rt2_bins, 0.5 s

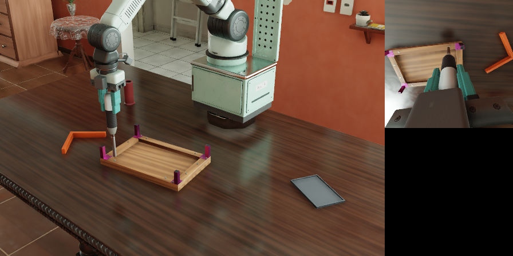R 541 -70 217, 0 -1 -100, 24 -97 1, 33. Camera 1365 983 815, -67 -58 -46, -65 76 0

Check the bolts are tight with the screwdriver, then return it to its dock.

0 128 127 122 128 128 128 255
